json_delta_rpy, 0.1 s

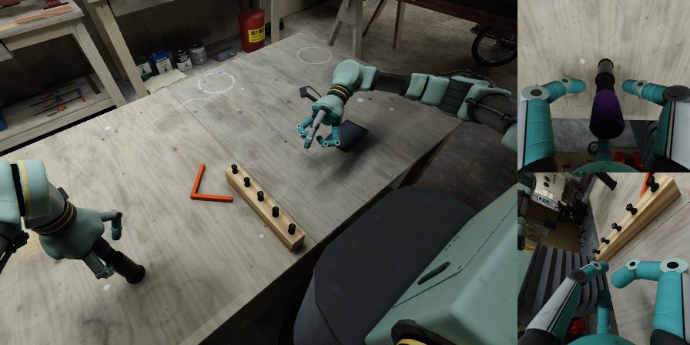R 468 -142 163, -25 89 -38, 10 -37 -92, 10, tips 0 0 147, 17 10 109, -16 10 108. L 515 404 161, 4 3 -100, 50 -87 -1, 60, tips 0 38 140, 33 -19 140, -32 -19 139. Base. Camera 151 245 661, 51 -35 -78, -61 -79 -5

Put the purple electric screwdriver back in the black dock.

{"left": {"position": {"x": 0.0, "y": 0.0, "z": 17.1}}}
